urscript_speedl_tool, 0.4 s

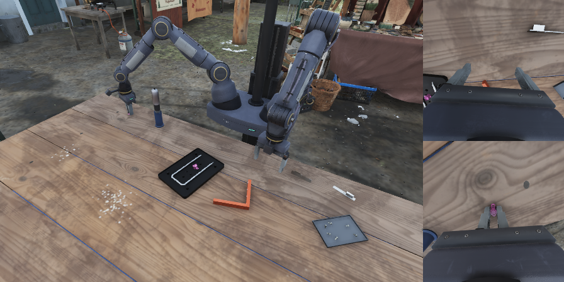R -447 697 1121, 0 100 0, -66 0 75, 15. L 245 640 667, -1 100 0, 77 0 -64, 102. Base. Camera 1474, 1 63 78, 100 -2 0

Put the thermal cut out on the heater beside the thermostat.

speedl(in_tool([0.000, 0.000, 0.000, 0.00, 0.00, 0.00]), a=5) # right
rq_move(255) # right
speedl(in_tool([0.121, 0.179, 0.002, 0.01, 0.02, -0.02]), a=5) # left
rq_move(19) # left
set_base([0.000, 0.000, 0.000])
